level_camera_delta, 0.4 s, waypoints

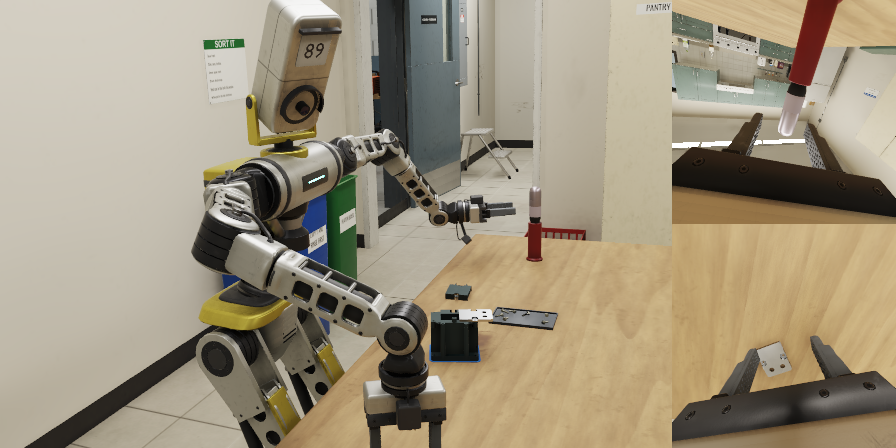R 69 593 911, -1 100 3, 100 0 8, 72. L 486 503 2032, 99 -5 -11, 11 0 99, 58. Base. Camera 667, -1 25 97, 100 6 0

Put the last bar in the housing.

R475530439500483500500 L531529509500496505500 B500500500
